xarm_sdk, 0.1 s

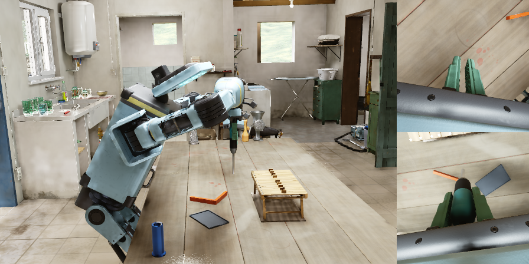R 438 -120 1075, -1 -1 -100, 10 -99 1, 31. L 470 254 958, 0 -34 -94, -77 -60 22, 10. Base. Camera 319 -1681 1416, -2 98 -20, 100 1 -3
right.set_servo_cartesian([437.6, -119.6, 1074.6, 179.6, 0.4, 5.9])
right.set_gripper_position(241)
left.set_servo_cartesian([470.0, 253.5, 958.4, 166.9, -15.0, -48.2])
left.set_gripper_position(78)
base.move(0.0, 0.0, 0.0)

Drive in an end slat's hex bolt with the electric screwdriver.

right.set_servo_cartesian([461.6, -79.7, 1071.6, 179.4, -0.3, -9.1])
right.set_gripper_position(0)
left.set_servo_cartesian([469.6, 253.7, 959.0, 166.9, -15.1, -48.1])
